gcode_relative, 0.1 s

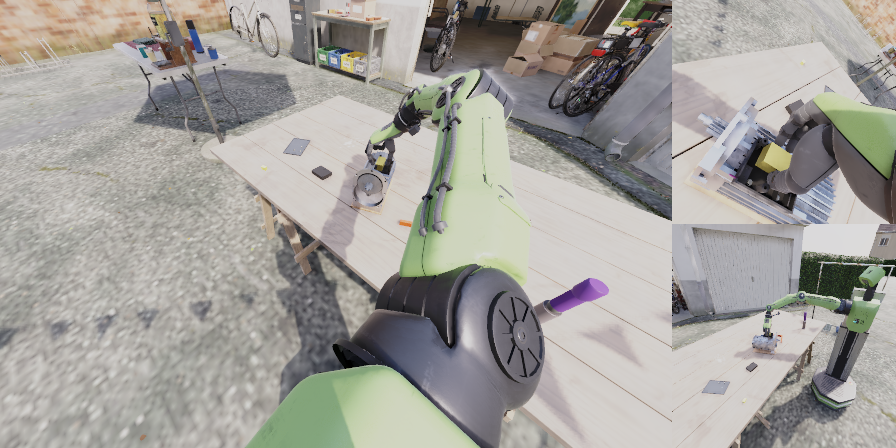R 437 -661 179, -7 -8 -99, 93 35 -10, 32, tips 15 23 125, 24 70 126, 6 71 126, -10 40 66. Base. Head -48 50. Camera 102 -58 637, 43 -48 -77, -74 -67 0

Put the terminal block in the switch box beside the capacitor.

G91 G1 X0.3 Y0.3 Z5.2 A0.6 B0.2 C0.3 S32.6
